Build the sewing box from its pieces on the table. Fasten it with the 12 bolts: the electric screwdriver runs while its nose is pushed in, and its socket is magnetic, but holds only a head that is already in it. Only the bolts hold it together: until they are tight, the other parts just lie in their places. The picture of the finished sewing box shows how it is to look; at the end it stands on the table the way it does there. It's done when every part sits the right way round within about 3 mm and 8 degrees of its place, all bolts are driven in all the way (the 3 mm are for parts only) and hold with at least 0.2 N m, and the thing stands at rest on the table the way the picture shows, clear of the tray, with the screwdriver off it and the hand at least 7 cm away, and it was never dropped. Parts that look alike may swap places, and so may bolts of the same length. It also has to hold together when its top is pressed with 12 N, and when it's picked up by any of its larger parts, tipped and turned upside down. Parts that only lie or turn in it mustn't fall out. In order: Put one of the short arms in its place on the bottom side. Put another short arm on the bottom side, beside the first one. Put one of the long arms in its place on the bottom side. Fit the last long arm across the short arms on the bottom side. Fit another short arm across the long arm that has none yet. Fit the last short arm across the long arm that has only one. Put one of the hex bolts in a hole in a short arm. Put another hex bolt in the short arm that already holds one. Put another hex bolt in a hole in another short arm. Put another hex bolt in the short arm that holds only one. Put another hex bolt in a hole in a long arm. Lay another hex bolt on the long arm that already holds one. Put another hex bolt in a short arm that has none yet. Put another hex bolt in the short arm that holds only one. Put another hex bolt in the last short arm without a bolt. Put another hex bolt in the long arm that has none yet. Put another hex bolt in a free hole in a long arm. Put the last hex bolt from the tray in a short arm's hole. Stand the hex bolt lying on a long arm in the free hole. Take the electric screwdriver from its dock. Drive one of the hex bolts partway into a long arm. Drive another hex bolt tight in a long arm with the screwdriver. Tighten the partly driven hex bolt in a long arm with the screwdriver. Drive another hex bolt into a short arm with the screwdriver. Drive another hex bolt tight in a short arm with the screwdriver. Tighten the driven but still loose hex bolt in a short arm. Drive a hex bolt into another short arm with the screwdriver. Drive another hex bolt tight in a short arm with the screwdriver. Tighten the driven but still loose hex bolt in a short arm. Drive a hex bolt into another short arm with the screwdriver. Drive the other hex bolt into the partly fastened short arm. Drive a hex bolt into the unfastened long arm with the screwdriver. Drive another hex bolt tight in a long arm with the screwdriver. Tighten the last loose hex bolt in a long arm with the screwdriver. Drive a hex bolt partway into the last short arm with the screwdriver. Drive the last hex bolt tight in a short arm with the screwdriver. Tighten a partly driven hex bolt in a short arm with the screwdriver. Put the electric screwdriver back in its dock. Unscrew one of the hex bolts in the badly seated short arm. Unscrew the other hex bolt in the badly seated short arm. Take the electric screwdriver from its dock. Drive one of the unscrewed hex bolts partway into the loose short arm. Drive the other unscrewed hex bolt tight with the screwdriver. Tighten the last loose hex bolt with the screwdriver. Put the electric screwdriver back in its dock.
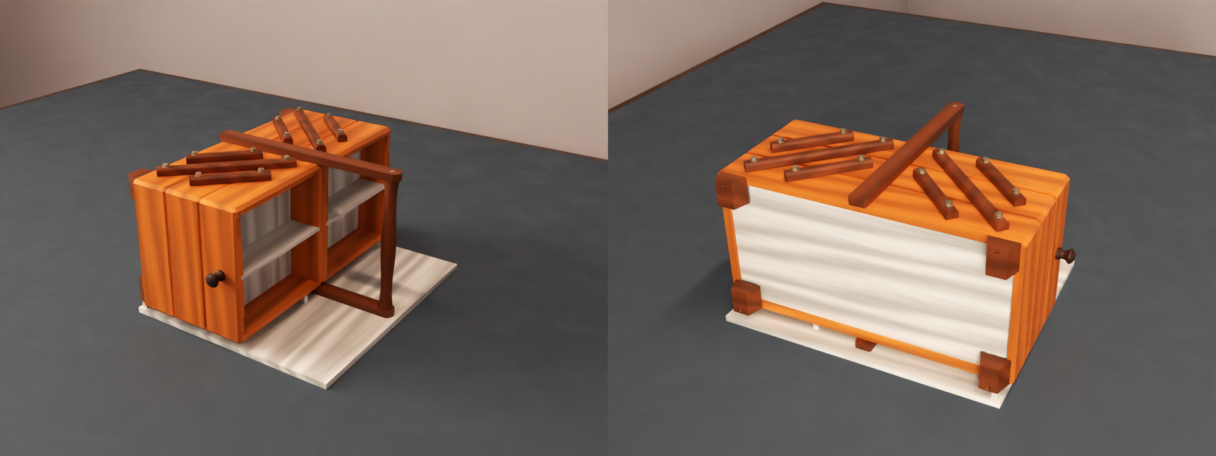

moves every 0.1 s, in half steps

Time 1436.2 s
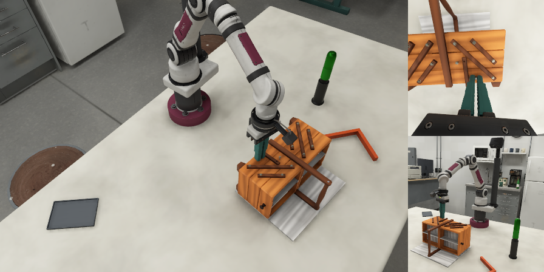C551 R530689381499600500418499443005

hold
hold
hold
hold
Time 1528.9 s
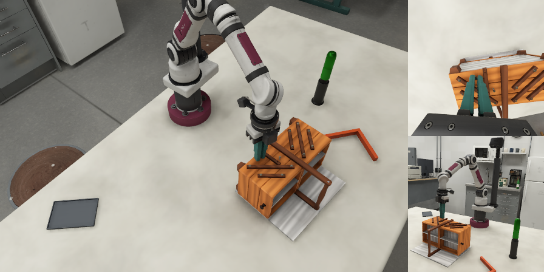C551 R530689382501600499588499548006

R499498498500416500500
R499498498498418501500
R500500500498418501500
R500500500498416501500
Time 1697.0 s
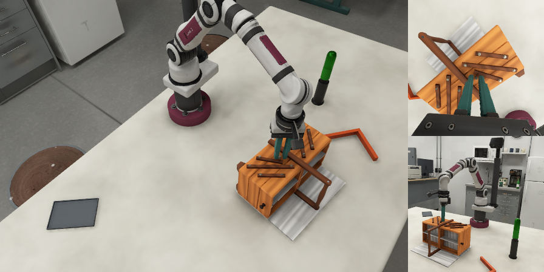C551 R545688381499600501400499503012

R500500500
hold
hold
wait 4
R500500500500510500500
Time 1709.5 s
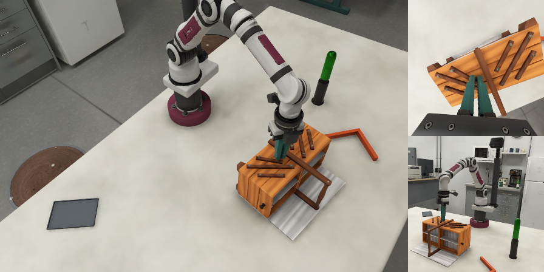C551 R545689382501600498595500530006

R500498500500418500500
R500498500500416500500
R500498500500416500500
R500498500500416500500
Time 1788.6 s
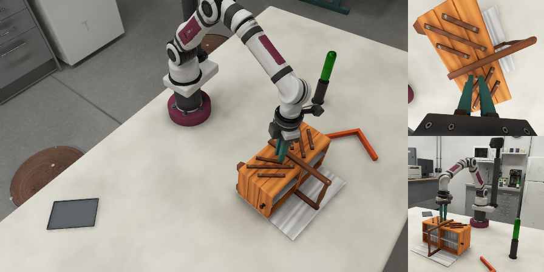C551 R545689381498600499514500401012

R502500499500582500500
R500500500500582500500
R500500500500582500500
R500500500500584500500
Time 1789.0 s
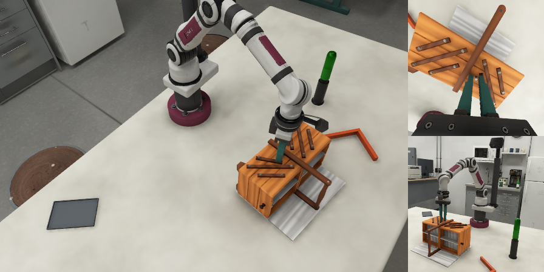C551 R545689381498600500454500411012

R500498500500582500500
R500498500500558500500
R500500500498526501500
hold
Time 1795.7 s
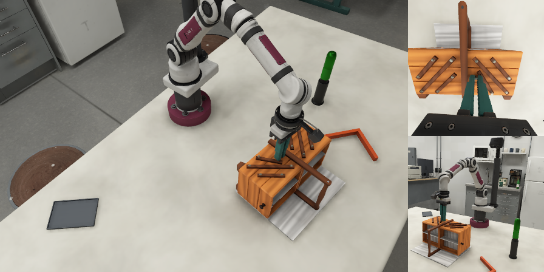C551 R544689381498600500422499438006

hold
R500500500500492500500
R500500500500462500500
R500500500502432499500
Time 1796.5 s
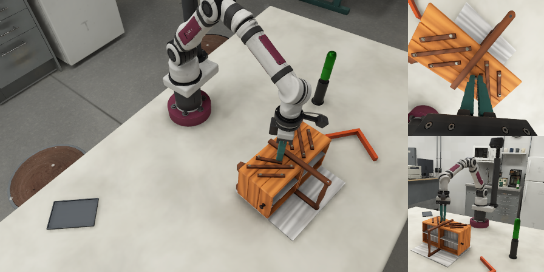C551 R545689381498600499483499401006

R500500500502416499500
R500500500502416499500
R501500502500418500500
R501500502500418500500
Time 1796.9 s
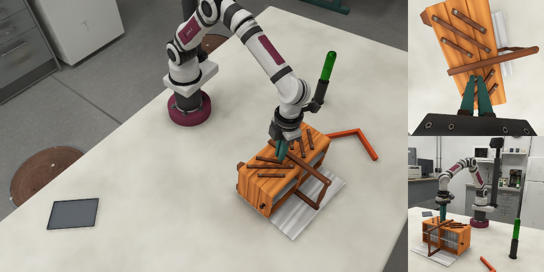C551 R545688381499600498544499410006

R501500502501416502500
R501500502501418502500
R501500502501418502500
R500502503502416499500
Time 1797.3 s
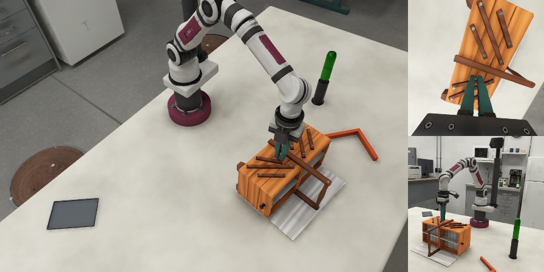C551 R545688381499600498588500452006

R500502503502416499500
R500502503501418502500
R501502504501418502500
R501502504501418502500
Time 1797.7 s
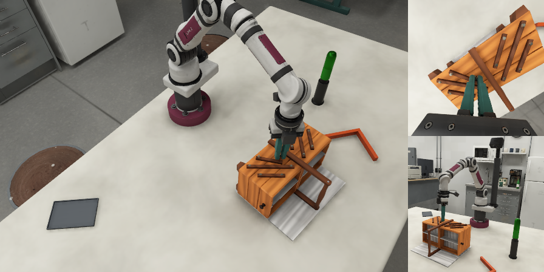C551 R545688382500600497599500513006

R501502504503418500500
R501502504503416500500
R500502503503416500500
R500500503501418502500
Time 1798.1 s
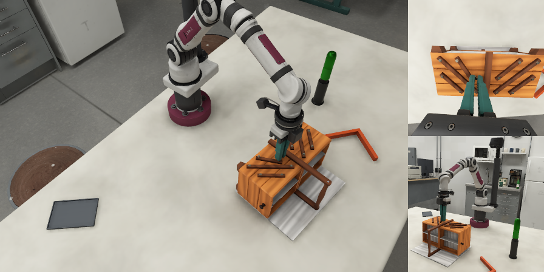C551 R545688382501600498573501568006

R500500503501418502500
R500500503501416502500
R500502503501416502500
R500502503500418500500
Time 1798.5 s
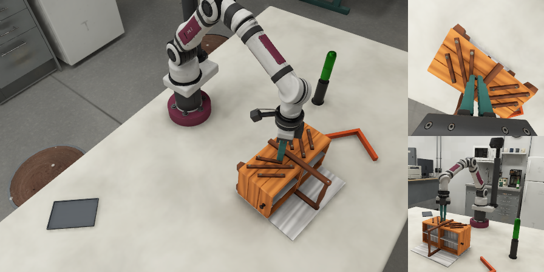C551 R544688382501600499520501598006

R498502501500418500500
R500502500501418502500
R500502500501416502500
R500502500500416500500
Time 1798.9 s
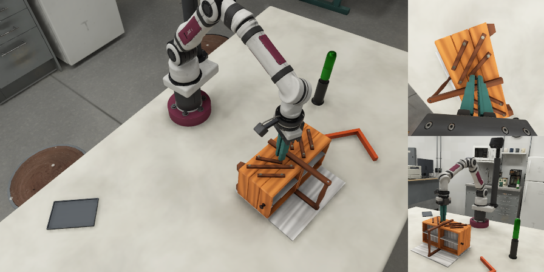C551 R544688381500600500459500591006

R500502500500418500500
R500502500500418500500
R499502498500416500500
R499502498500416500500
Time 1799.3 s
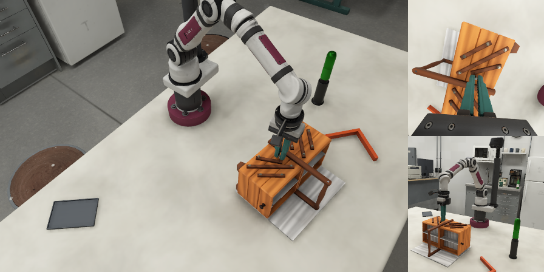C551 R544688381500600501414500551006

R499502498500418500500
R500502500500426500500
R500502500500454500500
hold
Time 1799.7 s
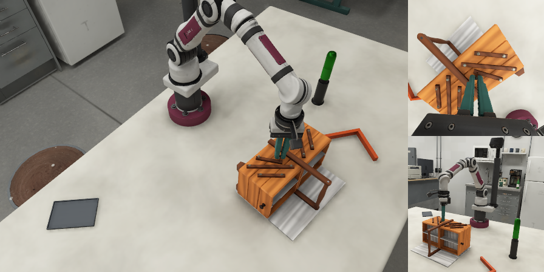C551 R544688381499600501400499503006

hold
R500502500500500500500
hold
R500502500500500500514
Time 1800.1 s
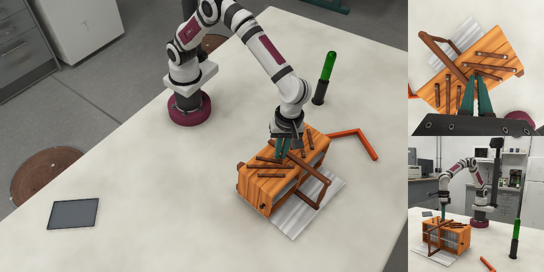C551 R544688381499600501400499501006

R500502500500502500506
hold
hold
hold
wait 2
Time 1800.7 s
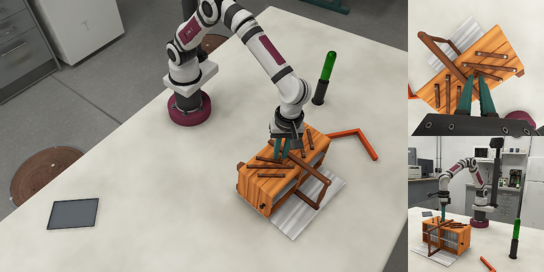C551 R544689381499600501400499502012

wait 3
R500500500500510500500
R500500500500540500500
R499500498500568500500
R499500498500582500500
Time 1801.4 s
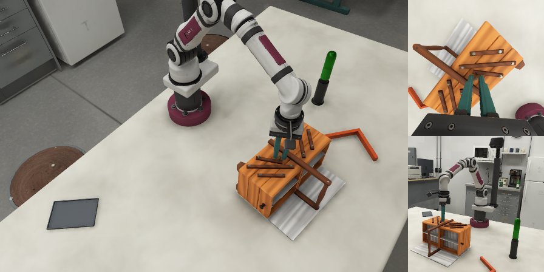C551 R544689381500600501404499529012

R500500500500584500500
R501500502500582500500
R501500502500582500500
R500500500500582500500
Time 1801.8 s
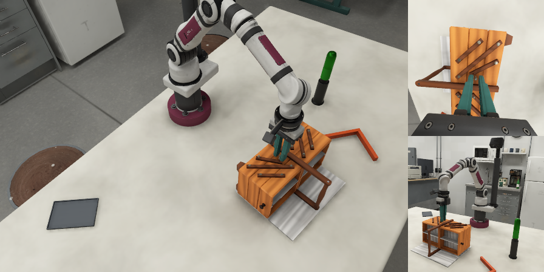C551 R544689381500600501439500579012

R499500498500584500500
R499500498500584500500
R500498500500584500500
R498498501500584500500
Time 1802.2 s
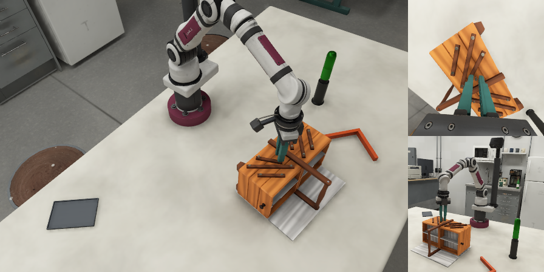C551 R544689381501600500497500600012

R498500501500582500500
R500502500500582500500
R502502499500584500500
R502500499500584500500
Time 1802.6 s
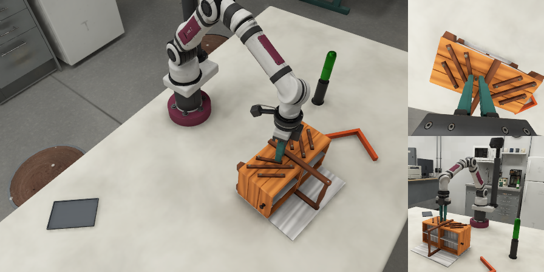C551 R544689382501600499556501583012

R500498500500582500500
R501500502500582500500
R501500502500584500500
R500500500500584500500
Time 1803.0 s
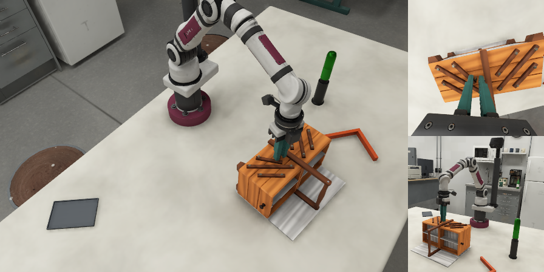C551 R545689382500600498590501543012

R499500498500582500500
R500500497500582500500
R502500499500582500500
R500500500500584500500
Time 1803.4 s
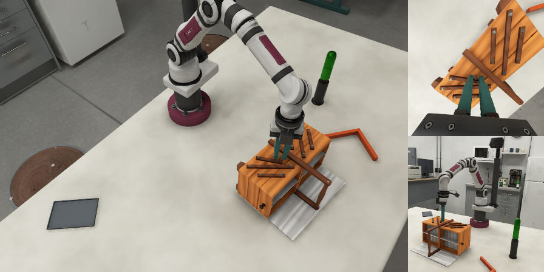C551 R545689381499600498597501475012

R500500500500584500500
R500500500499582498500
R498500501499582498500
R498498501500582500500
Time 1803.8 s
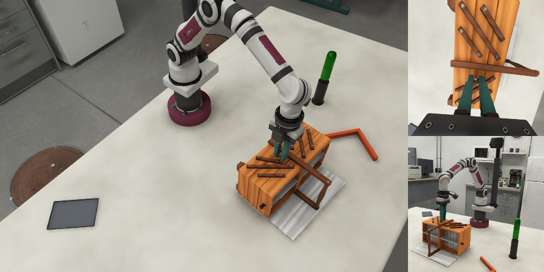C551 R545689381499600498564500423012

R500498500500582500500
R502500499500584500500
R500500500500584500500
R500500500500584500500
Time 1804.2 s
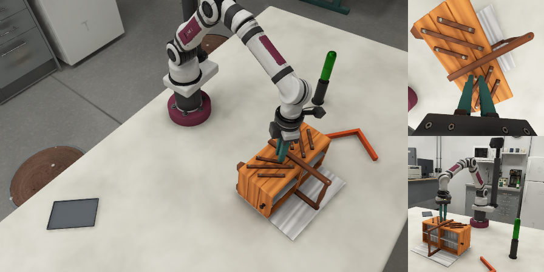C551 R545688381498600500507500400012

R501500502500582500500
R501500502500582500500
R501500502500582500500
R500500500500582500500
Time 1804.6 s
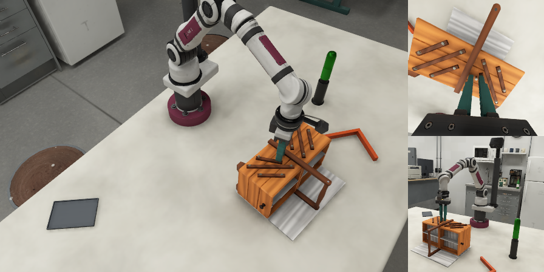C551 R545688381498600501448500415012

R500502500498572501500
R500500500498542501500
hold
hold
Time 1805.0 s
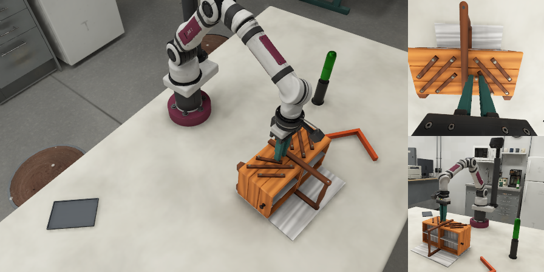C551 R545689381498600501422499437012

hold
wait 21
R497500500
hold
hold
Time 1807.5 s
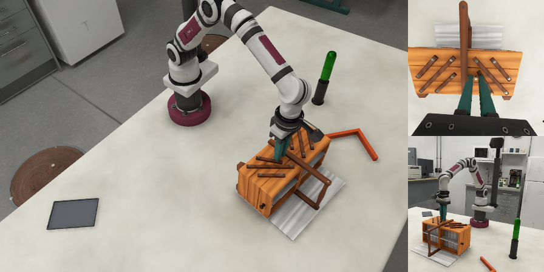C551 R544689381498600500423499437012

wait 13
R502500499
hold
hold
hold
hold
hold
hold
hold
hold
R500500500500502500494
hold
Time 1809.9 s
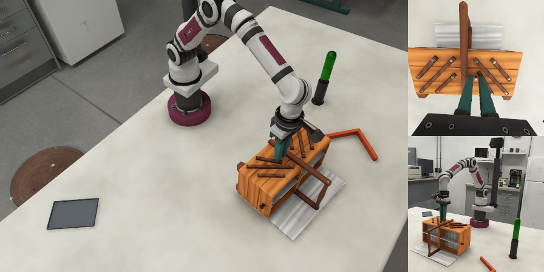C551 R545689381498600500422499437012

hold
R500500500500500500497
hold
hold
R500500500500500500504
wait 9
R500500500500496500500
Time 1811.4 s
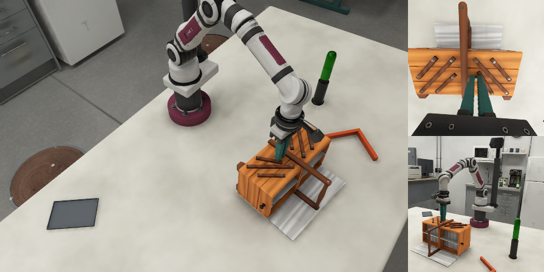C551 R545689381498600500422499437006

R502500499500472500500
R502500499500440500500
R500500500502422499500
R500500500500416497500
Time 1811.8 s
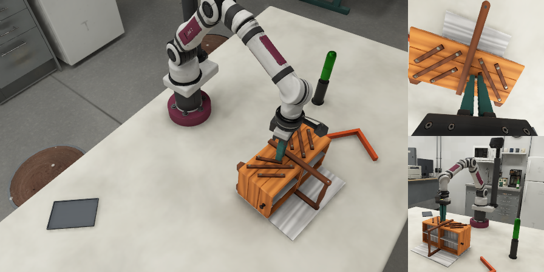C551 R545689381498600500444499417006

R500500500499416498500
R500500500500416500500
R500500500501416502500
R500500500501418502500
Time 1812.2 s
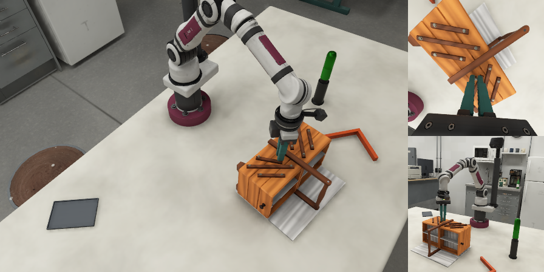C551 R545688381498600499511500401006

R500500500500418500500
R500500500500418500500
R498502501500416500500
R500502500500416500500
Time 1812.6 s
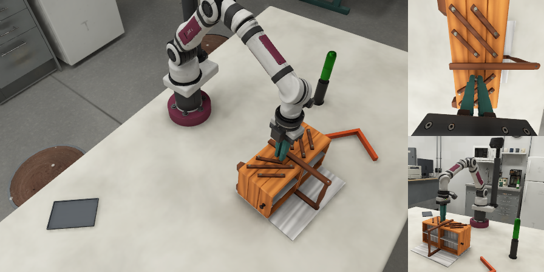C551 R545688381499600498566499425006

R500500500501418502500
R500500500501418502500
R500500500500416500500
R499498498500416500500
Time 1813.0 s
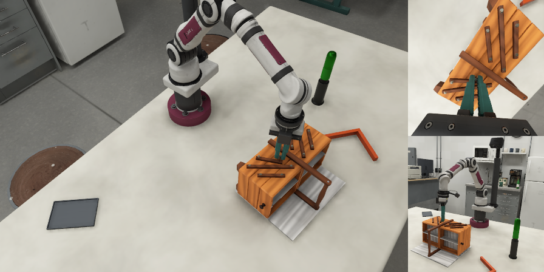C551 R545689382499600498598500478006

R499500498501418502500
R500500500501418502500
R500500500500418500500
R500500500500416500500
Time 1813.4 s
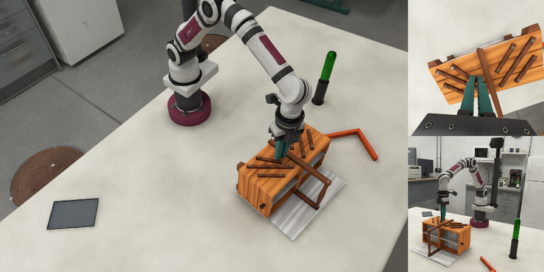C551 R545688382500600498592501538006

R500502500500416500500
R501502502500418500500
R500502503500418500500
R500502503500416500500
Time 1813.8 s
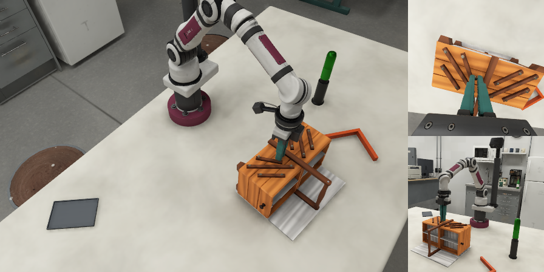C551 R544688382501600499553501585006

R500502500500416500500
R500502500501418502500
R499500498500418500500
R499500498500416500500
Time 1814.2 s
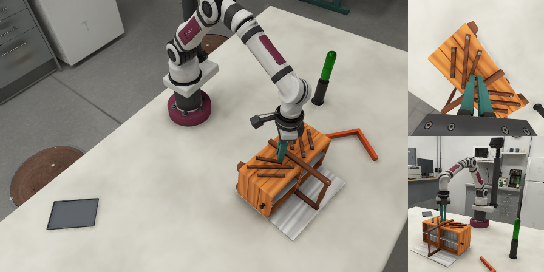C551 R544688382501600500493500600006

R500500500500418500500
R500500500500418500500
R500500500500418500500
R501500502500416500500
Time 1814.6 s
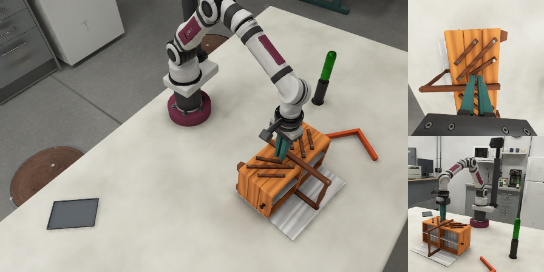C551 R544688381500600501437500578006

R501500502500416500500
R500500500500418500500
R500502500500418500500
R500502500500420500500
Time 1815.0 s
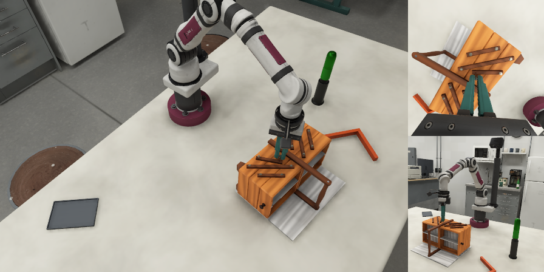C551 R544688381499600500404499527006

R501500502502444499500
R501500502502476499500
hold
hold
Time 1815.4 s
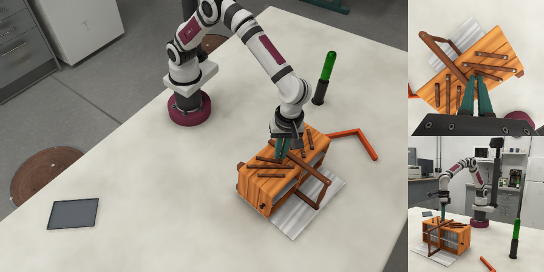C551 R544688381499600501400499501006

hold
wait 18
R500498500
hold
R500496500
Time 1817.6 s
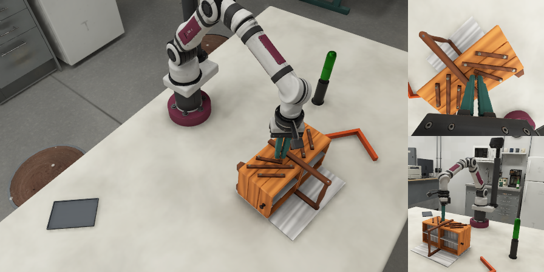C551 R544688381499600501400499501006

hold
hold
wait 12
R500498500
R500494500
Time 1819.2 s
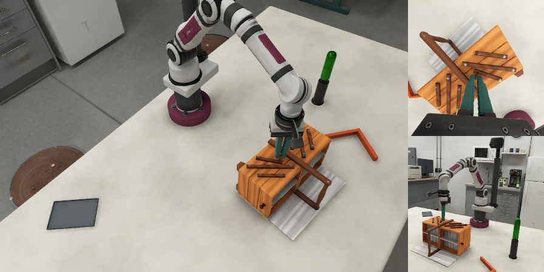C551 R544687381499600501400499502006

R499490498
R499490498
R500490500
R500490500
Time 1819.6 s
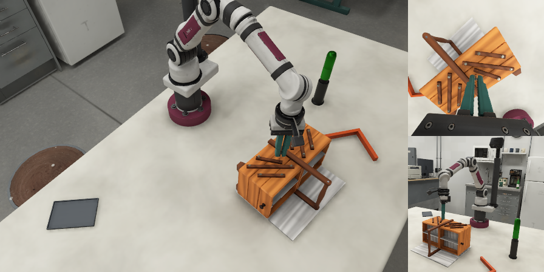C551 R544685381499600501400499502006

hold
hold
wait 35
R502500499
R499502488501500502500
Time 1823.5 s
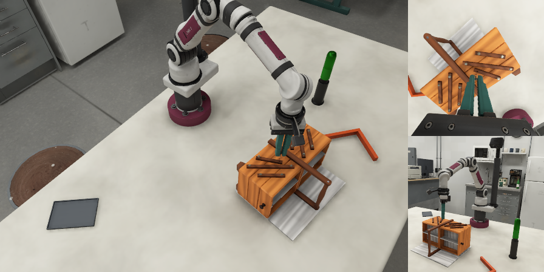C551 R544685381499600501400499502006

R496504481504500502500
R495506484
hold
R499502498500500500500
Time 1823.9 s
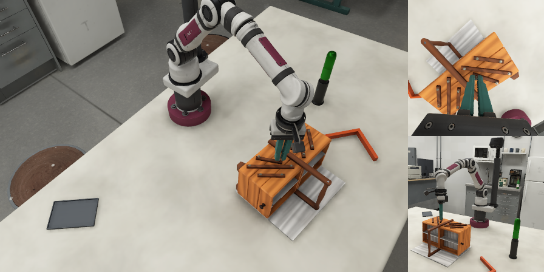C551 R543686378499600503400498502006

hold
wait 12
R500500500496500498500
R500500500494500495500
hold
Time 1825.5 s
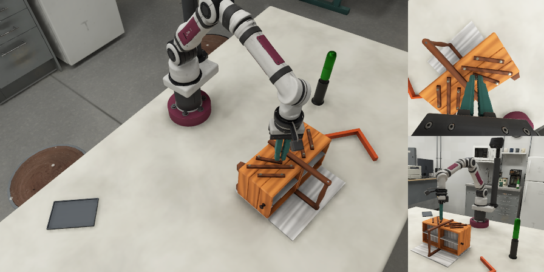C551 R543686378501600500400501502006

hold
R500500500
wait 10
R500502500
R500506500
R500510500
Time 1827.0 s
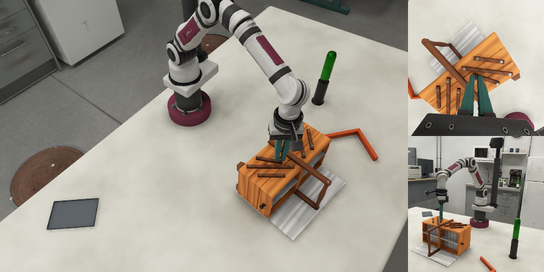C551 R543687378501600500400501501006

R501508502502500499500
R502506503503500498500
R502504506
R502502506
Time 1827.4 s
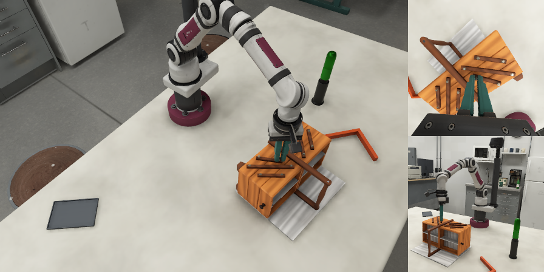C551 R544688379502600502400502502006

R501500504
R501500504
R499498506
R501498504
